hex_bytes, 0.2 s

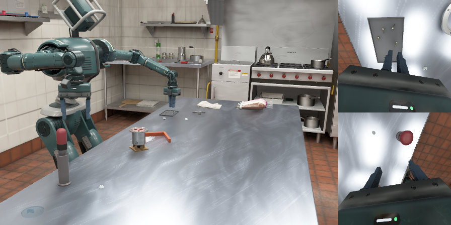R -339 310 1203, -1 100 0, -99 -1 -14, 74. L 26 491 2227, 0 100 -2, 85 -1 -53, 14. Base. Camera 553, 0 24 97, 100 -1 0

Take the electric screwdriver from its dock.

97294F78B8098105DE4E38107F98DD800800800E04800800800
